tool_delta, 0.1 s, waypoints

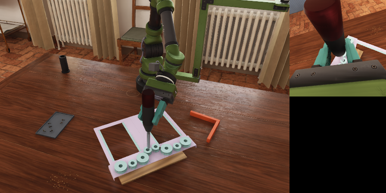R 4 496 578, -40 51 -76, -88 0 47, 38. Camera 1478, -1 58 81, 100 1 0

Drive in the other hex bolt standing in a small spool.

R494477482500500501462
